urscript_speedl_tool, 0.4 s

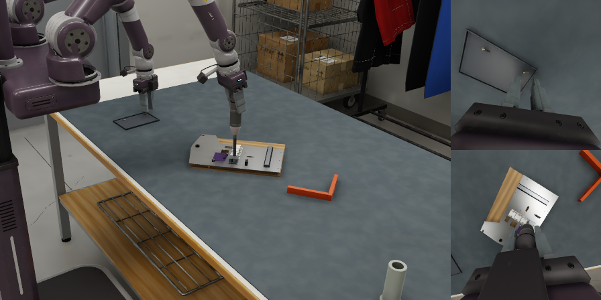R 53 643 1578, 23 97 12, 51 -1 -86, 36. L -280 809 1951, 4 100 -3, 51 1 86, 24. Base. Camera 845, 1 45 89, 100 -2 0

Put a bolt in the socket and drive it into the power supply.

speedl(in_tool([-0.001, -0.002, 0.004, 0.00, 0.00, 0.00]), a=5) # right
rq_move(184) # right
speedl(in_tool([0.000, 0.000, 0.000, 0.00, 0.00, 0.00]), a=5) # left
rq_move(190) # left
set_base([0.000, 0.000, 0.000])
